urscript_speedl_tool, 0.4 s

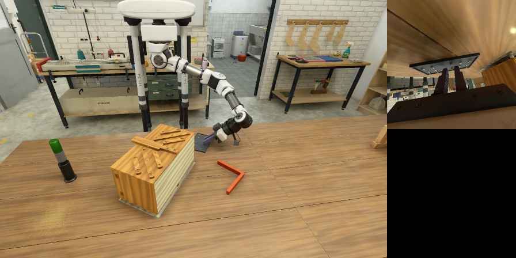R 76 590 819, -72 67 18, -24 0 -97, 15. Base. Camera 1380, 1 54 84, 100 -2 0

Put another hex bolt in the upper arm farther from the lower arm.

speedl(in_tool([0.011, 0.002, 0.016, -0.02, 0.00, -0.01]), a=5)
rq_move(204)
set_base([0.000, 0.000, 0.000])
